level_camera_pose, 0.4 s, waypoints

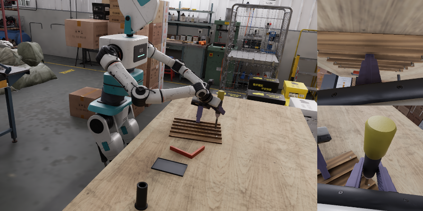R 391 527 1402, 62 61 50, 63 0 -77, 30. L 294 652 1520, -19 66 -72, 98 18 -10, 0. Base. Camera 678, 2 35 94, 100 -7 0
R598632601562561550563500423030 L573663630481566428598518490000 B500500500

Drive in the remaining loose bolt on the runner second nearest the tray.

R600633599561561550564500423000 L573667631480568430598519490000
